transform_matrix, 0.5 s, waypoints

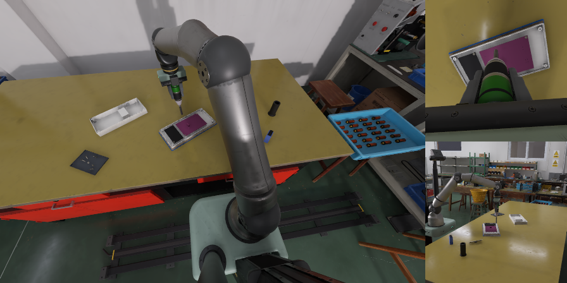R 586 216 201, -1 0 -100, 25 -97 0, 37. Base. Camera 2 139 643, 55 -9 -83, -16 -99 0
matrix: 0.968 0.251 -0.011 0.586 0.251 -0.968 -0.002 0.216 -0.011 -0.001 -1.000 0.201; gripper: 0.037
base: 0.000 0.000 0.000

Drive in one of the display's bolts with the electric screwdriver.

matrix: 0.999 0.034 -0.012 0.557 0.033 -0.999 -0.003 0.277 -0.012 0.003 -1.000 0.201; gripper: 0.027
